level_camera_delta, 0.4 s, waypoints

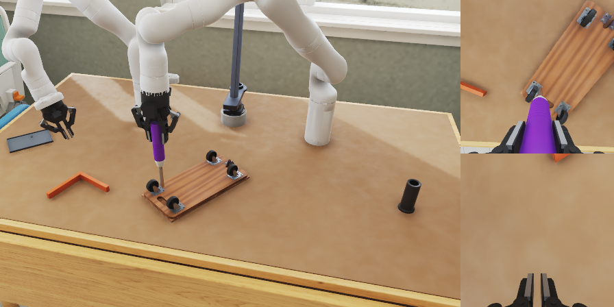R -562 792 1253, 25 97 3, -82 23 -52, 8. L -203 648 1014, -5 100 -2, 98 5 -22, 35. Camera 868, 0 57 82, 100 0 0

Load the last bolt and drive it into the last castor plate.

R358504571504544525501 L500499500500500500490
